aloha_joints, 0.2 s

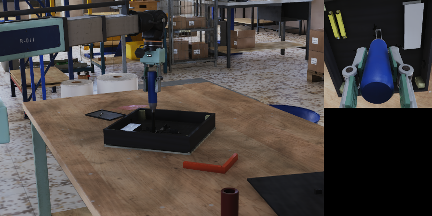R joints -26 90 131 131 -3 -97 -17, 679 290 195, -9 -9 -99, -67 74 -1, 31. Torso joints 685. Base. Camera 16 -1396 583, 37 90 -25, 92 -39 -2
[-0.448, 1.578, 0.131, 0.131, -0.052, -1.701, -0.295, 0.32, 0.685, 0.000, 0.000, 0.000]

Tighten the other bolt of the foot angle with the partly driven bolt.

[-0.448, 1.574, 0.131, 0.131, -0.052, -1.697, -0.294, 0.22, 0.685, 0.000, 0.000, 0.000]
